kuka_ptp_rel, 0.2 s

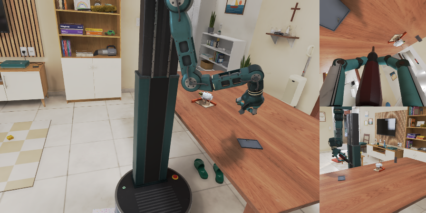R joints -55 11 102 13 -94 -111, 189 396 208, -63 41 -66, -75 -12 65, 25, tips 0 -22 149, 17 10 149, -18 10 149. Torso joints 789. Base. Camera 930 -373 627, -84 32 -44, 32 94 8

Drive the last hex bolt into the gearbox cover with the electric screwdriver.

PTP_REL {A1 5.43, A2 -1.91, A3 -3.83, A4 3.47, A5 0.38, A6 6.37}
GRIP(10.5)
